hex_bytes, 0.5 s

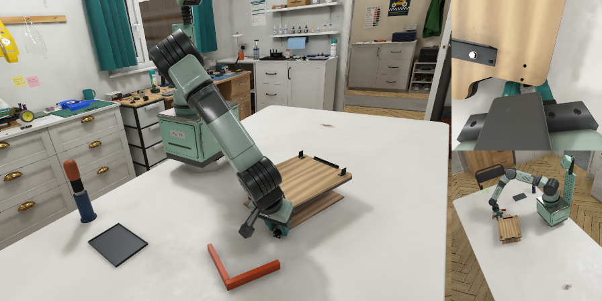R 103 495 579, 25 90 36, 82 0 -58, 28. Camera 517, -3 41 91, 100 8 0

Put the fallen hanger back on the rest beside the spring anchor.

8048087FB800800800FFF
